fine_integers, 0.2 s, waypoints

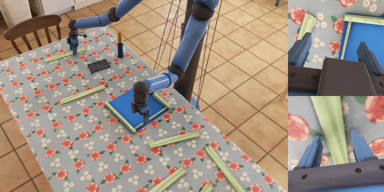R 522 -587 22, 16 -3 -99, 13 99 -1, 58. L 553 323 178, 0 0 -100, 0 -100 0, 94. Base. Camera 1136 1106 1414, -41 -53 -74, -81 59 2
52234,-58694,2243,1898,29702,-288,5800,55272,32310,17823,31412,-8,21,9400,0,0,0

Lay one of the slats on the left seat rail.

52251,-58697,1704,1914,29671,-309,5800,55259,32332,17824,31411,-7,26,9400,9,-6,-2
